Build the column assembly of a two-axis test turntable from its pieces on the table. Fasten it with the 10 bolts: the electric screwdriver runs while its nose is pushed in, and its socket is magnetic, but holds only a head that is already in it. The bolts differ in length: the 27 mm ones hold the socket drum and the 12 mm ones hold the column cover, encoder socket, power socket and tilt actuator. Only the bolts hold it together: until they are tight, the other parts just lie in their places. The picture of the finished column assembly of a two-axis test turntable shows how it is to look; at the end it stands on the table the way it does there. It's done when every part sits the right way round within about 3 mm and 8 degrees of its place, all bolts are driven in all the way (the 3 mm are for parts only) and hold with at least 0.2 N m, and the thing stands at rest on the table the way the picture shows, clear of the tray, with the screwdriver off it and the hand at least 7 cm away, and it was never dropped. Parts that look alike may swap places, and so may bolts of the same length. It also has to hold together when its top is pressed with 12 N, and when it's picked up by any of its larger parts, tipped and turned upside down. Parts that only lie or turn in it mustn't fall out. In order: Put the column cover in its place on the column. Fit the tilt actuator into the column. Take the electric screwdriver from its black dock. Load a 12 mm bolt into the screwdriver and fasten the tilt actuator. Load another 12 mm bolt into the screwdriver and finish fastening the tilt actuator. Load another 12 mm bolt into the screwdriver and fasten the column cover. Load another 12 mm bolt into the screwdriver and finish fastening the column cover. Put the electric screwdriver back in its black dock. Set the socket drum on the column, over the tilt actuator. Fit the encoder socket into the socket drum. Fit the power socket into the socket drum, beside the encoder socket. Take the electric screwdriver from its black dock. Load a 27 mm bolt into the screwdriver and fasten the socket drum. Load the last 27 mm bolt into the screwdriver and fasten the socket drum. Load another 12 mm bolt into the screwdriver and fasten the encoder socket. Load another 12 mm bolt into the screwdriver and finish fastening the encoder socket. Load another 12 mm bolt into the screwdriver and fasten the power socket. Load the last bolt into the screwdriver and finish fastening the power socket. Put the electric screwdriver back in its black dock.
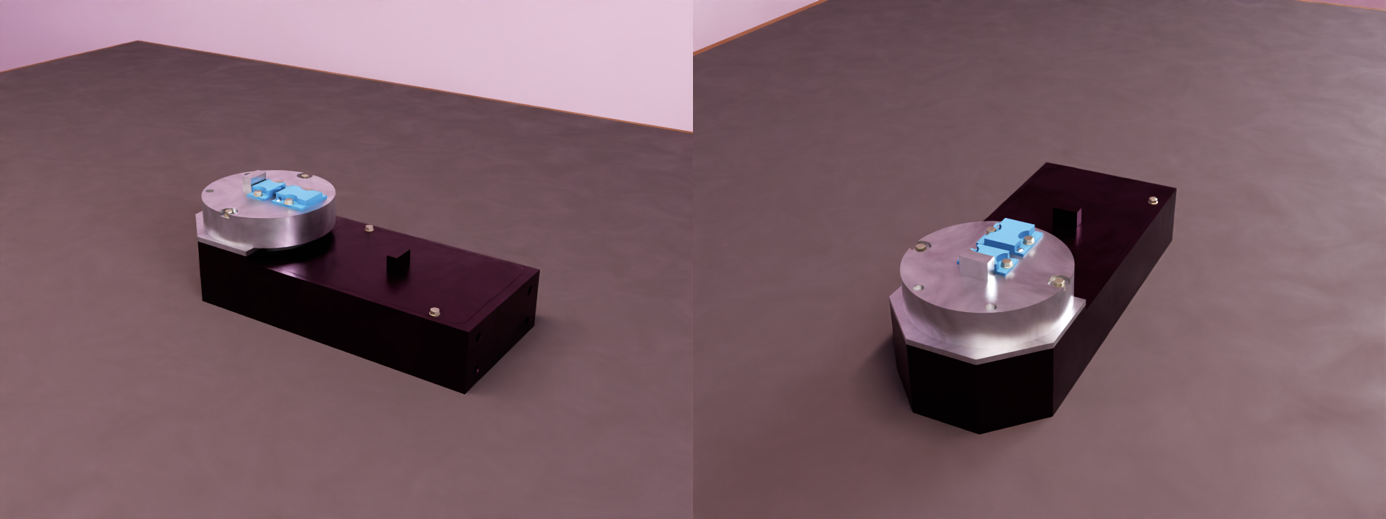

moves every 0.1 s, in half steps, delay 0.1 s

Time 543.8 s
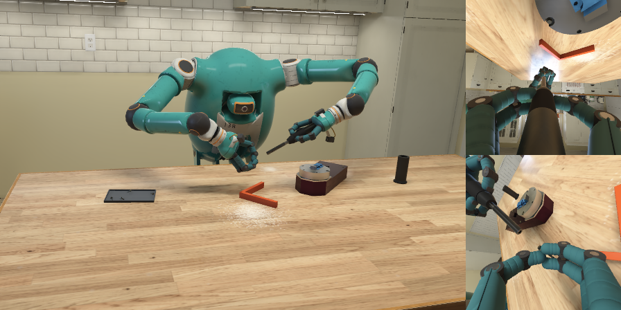C516 R526607605579557520472564428000t500495629i512505630m488505630e425580643 L557587612414546479524499403020t500520629i512483630m488484630e633536690

L502502500500500502500
L500498502
hold
hold
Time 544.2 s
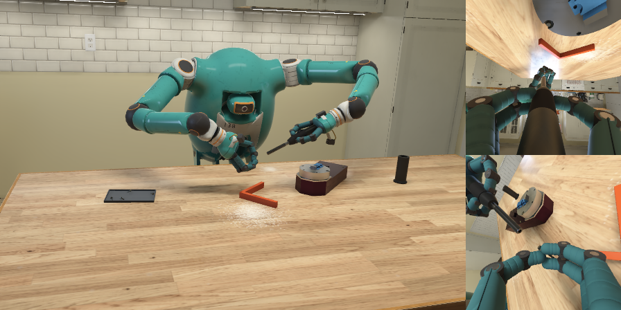C516 R526607605579557520472564428000t500495629i512505630m488505630e425580643 L557588612413544478524499403020t500520629i512483630m488484630e634538691

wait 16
Lm500510496
hold
hold
hold
hold
hold
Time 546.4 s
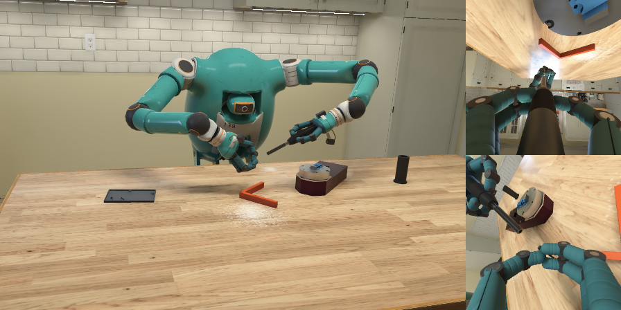C516 R526607605579557520472564428000t500495629i512505630m488505630e425580643 L557587612413544478524499403020t500520629i512483630m488484630e634538691

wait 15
L495502497498502498500
L487508495495504497500
L477512493491506496500
L471516492491506496500
L475514493493504496500
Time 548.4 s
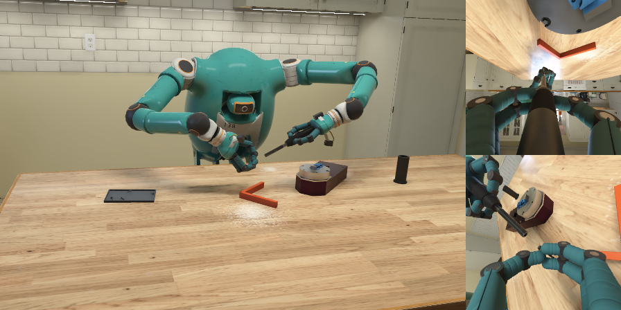C516 R526607605579557520472564428000t500495629i512505630m488505630e425580643 L554589611413545479521495402020t500520629i512483630m488484630e632539689

L487510495
L494504499
L494502499
hold
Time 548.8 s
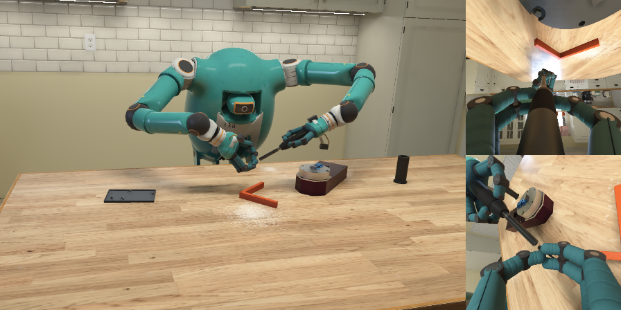C516 R526607605579557520472564428000t500495629i512505630m488505630e425580643 L550592609414546479519491402020t500520629i512483630m488484630e630541686

L498502500
L498500500500500498500
L496498499m500510495
L494492499501500496500
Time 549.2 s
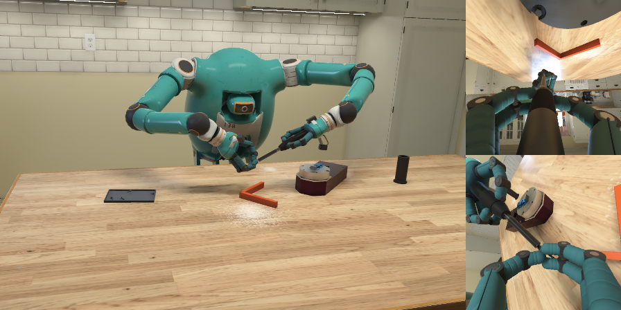C516 R526607605579557520472564428000t500495629i512505630m488505630e425580643 L550592609414546479519491402020t500520629i512483630m488484630e630541686

L492490498502500492500
L488482497503500484500
L484478497507500475500
L480474496511498470500
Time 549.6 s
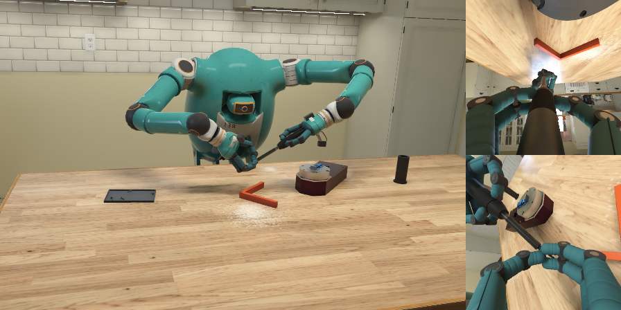C516 R526607605579557520472564428000t500495629i512505630m488505630e425580643 L548590609417552480519492402020t500520629i512483630m488484630e628536684

L480476496515494468500
L480476496509500467500e443424478
L481478494497512467500
L483484494498508471500
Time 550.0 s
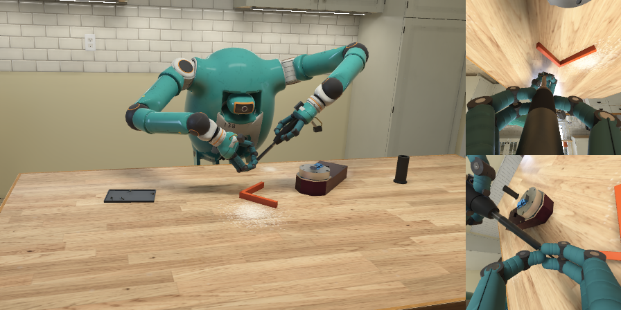C516 R526607605579557520472564428000t500495629i512505630m488505630e425580643 L544585608432571484518495402020t500520629i512483630m488484630e618520680

L486488497510492480500
L490492498511490488500
L496496499503498495500
L502498500498504498500
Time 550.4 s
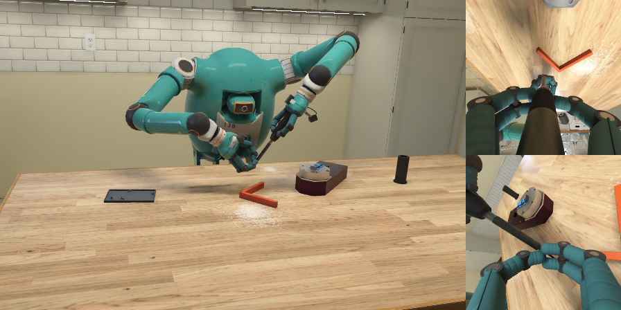C516 R526607605579557520472564428000t500495629i512505630m488505630e425580643 L541583607444582486518496402020t500520629i512483630m488484630e609512677

L504496501
L506492501
L507488504
L509482504
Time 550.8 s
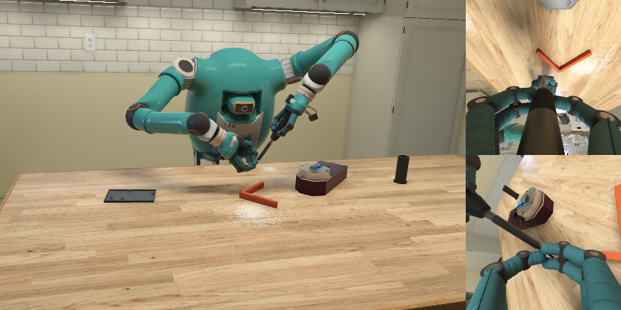C516 R526607605579557520472564428000t500495629i512505630m488505630e425580643 L542582607445582487516495401020t500520629i512483630m488484630e609511677

L513478505
L518474504
L520472504
L514478503
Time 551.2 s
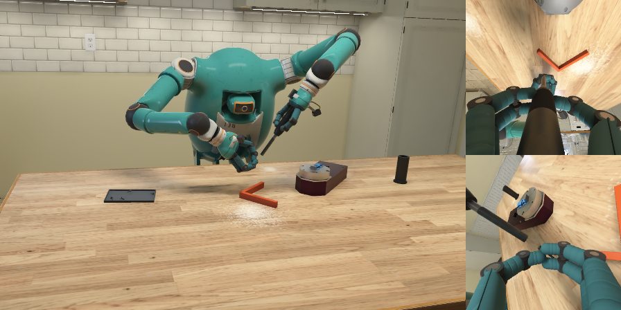C516 R526607605579557520472564428000t500495629i512505630m488505630e425580643 L545578608445582487516495401020t500520629i512483630m488484630e611509679

hold
hold
L500498500
hold
hold
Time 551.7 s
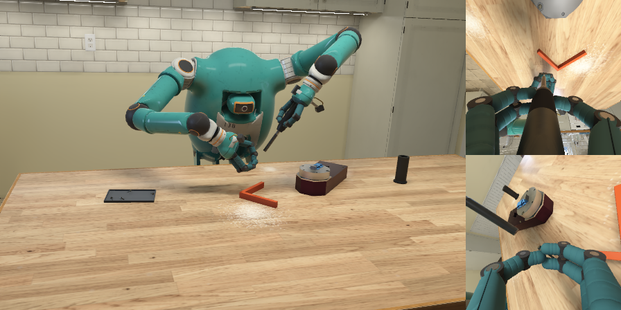C516 R526607605579557520472564428000t500495629i512505630m488505630e425580643 L546575608445582487516495401020t500520629i512483630m488484630e612509681

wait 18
L504502501500500502500
L510508502498498510500
L517518506497496522500
L527528508497496534500t500486492
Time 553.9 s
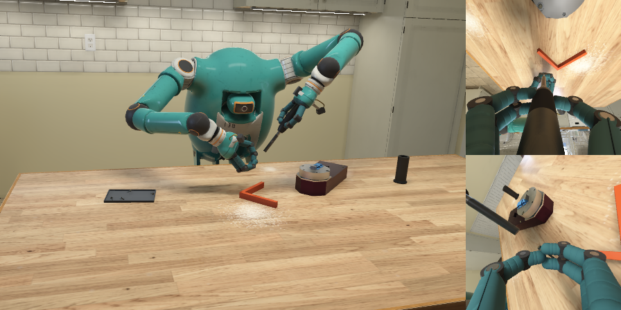C516 R526607605579557520472564428000t500495629i512505630m488505630e425580643 L548577609440579485517495402020t500520629i512483630m488484630e614510681

L535536509495496542500
L537540510494494546500
L535536509495494542500
L525524507498496530500
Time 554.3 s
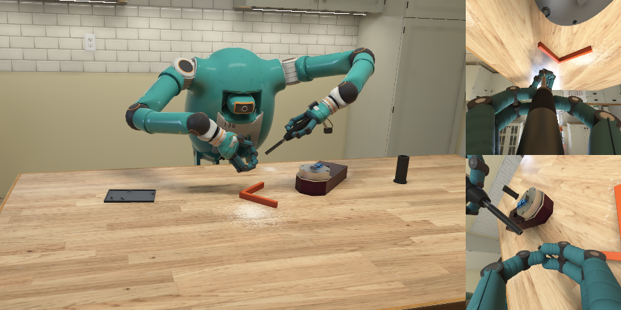C516 R526607605579557520472564428000t500495629i512505630m488505630e425580643 L554585611420556480522498403019t500520629i512483630m488484630e628527687

L515514505498498518500
L506506501498500508500t500487493
L502502500
hold
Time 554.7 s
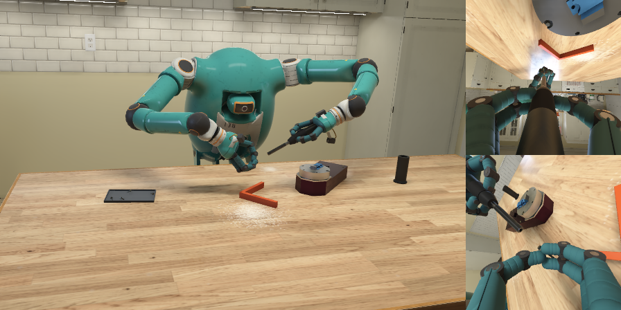C516 R526607605579557520472564428000t500495629i512505630m488505630e425580643 L557587611414546479524499403019t500520629i512483630m488484630e633537690

hold
hold
hold
hold
hold
Li500513493
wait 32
L498500500502498500500
L494504499505496503500
L488508497511494504500e492498490
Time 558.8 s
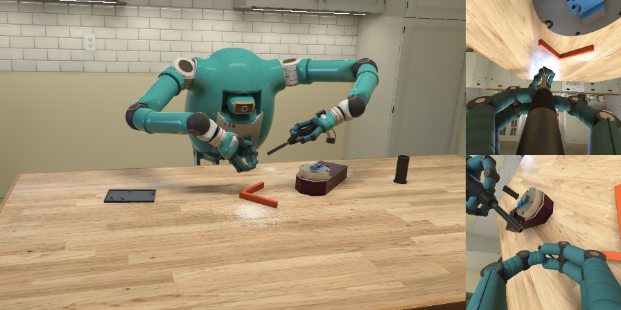C516 R526607605579557520472564428000t500495629i512505630m488505630e425580643 L557587611414546478524500403019t500520629i512483630m488484630e633537690

L483510494519490506500
L479512493521490507500
L481514494517492506500
L485510495511494504500
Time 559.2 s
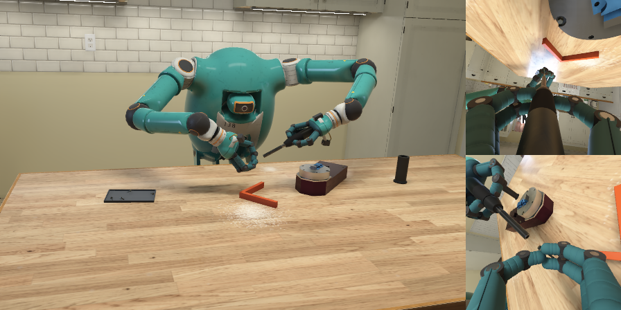C516 R526607605579557520472564428000t500495629i512505630m488505630e425580643 L553590610413545479530513405019t500520629i512483630m488484630e631537687

L488506497506496501500
L492504498
L494502499
L496502499
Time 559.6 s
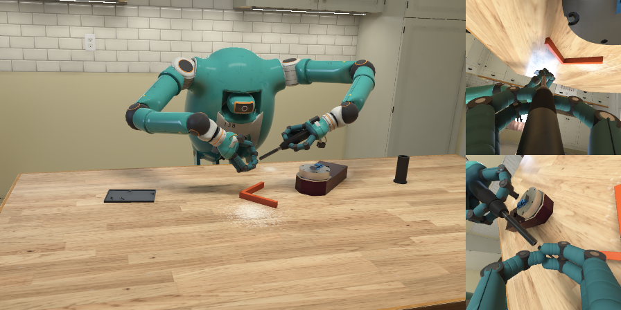C516 R526607605579557520472564428000t500495629i512505630m488505630e425580643 L551592610413544478532519407019t500520629i512483630m488484630e629538686

L496500499
L496500499
L496498499
L496496499501500496500
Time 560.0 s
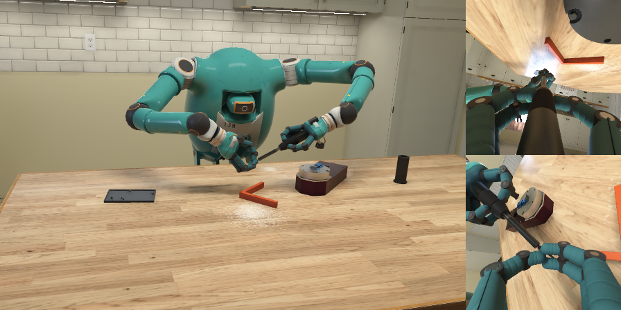C516 R526607605579557520472564428000t500495629i512505630m488505630e425580643 L550592609413544478532519407019t500520629i512483630m488484630e629538685

L492490498502500492500
L488486497504500489500
L486480497507500479500
L482476496508500471500
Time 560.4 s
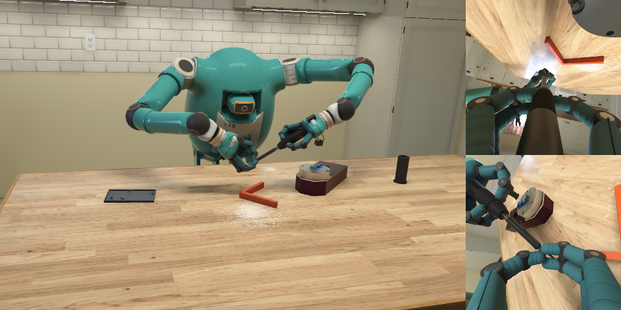C516 R526607605579557520472564428000t500495629i512505630m488505630e425580643 L548591609415549479533518408019t500520629i512483630m488484630e627535684

L480474496513496470500
L480476496513496468500
L480480496503506466500
L482482496497512469500
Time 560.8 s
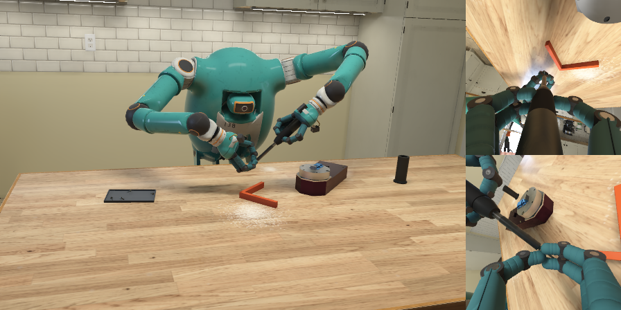C516 R526607605579557520472564428000t500495629i512505630m488505630e425580643 L544586608429568483539518410019t500520629i512483630m488484630e618519680

L484486497505500477500e445454488
L489490496512490484500
L494496499
L498492500498502498500
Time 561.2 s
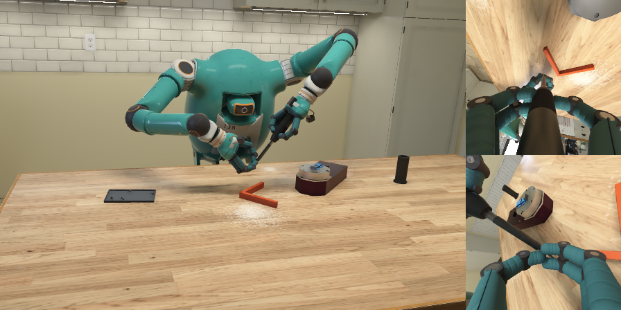C516 R526608605579557521472564429000t500495629i512505630m488505630e424581643 L542584607443581486541514410019t500520629i512483630m488485630e607509677

L503502503
L504496501
L506490501
L508484502
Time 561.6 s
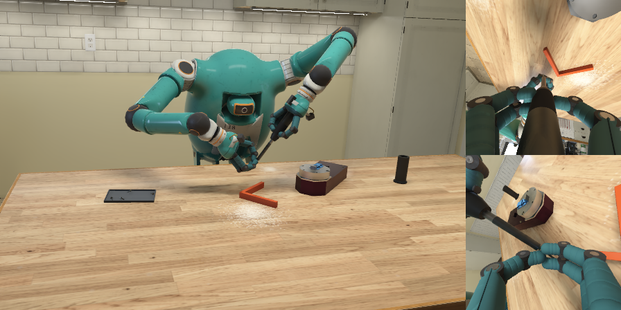C516 R526607605579557520472564428000t500495629i512505630m488505630e424581643 L542583607443581486541513410019t500520629i512483630m488485630e606508678

L511480504
L515476505
L520472504
L517476506
